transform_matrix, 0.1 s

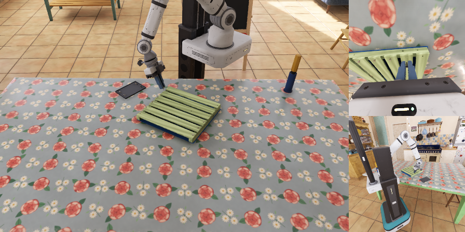R 36 -459 835, 42 9 -90, -22 98 -1, 6. Base. Camera 957 -1316 1672, -54 55 -64, 72 69 0
matrix: -0.880 -0.216 0.424 0.036 -0.198 0.976 0.086 -0.459 -0.432 -0.008 -0.902 0.835; gripper: 0.006
base: 0.000 0.000 0.000

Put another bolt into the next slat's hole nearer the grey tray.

matrix: -0.879 -0.220 0.424 0.036 -0.201 0.976 0.089 -0.459 -0.433 -0.007 -0.901 0.832; gripper: 0.000
base: 0.000 0.000 0.001
